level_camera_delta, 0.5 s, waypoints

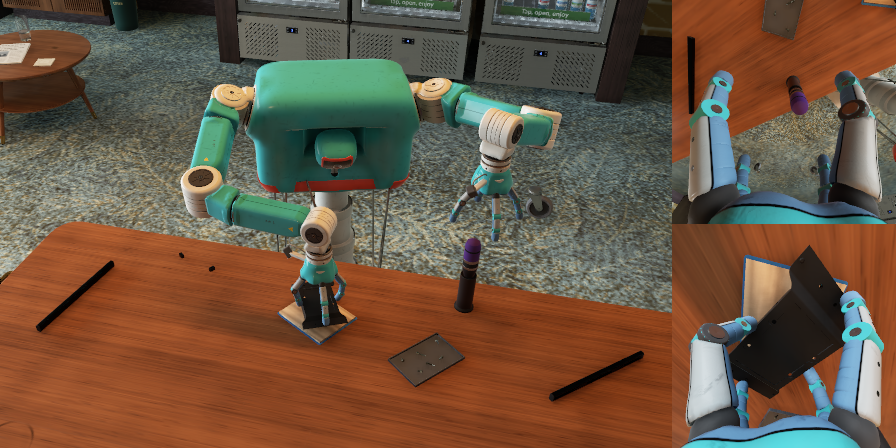R -31 1096 1223, 0 100 1, 97 0 22, 75, tips 0 -45 123, 77 0 121, 0 43 123, -77 0 121. L 334 854 1225, 0 100 0, -100 0 -8, 126, tips 0 73 123, 73 0 123, 0 -73 123, -73 0 123. Base. Camera 1156, 0 58 81, 100 -1 0

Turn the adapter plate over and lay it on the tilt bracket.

R500516501500500500485t500507499i500500500m500490498r500500500 L500500500 B500500500
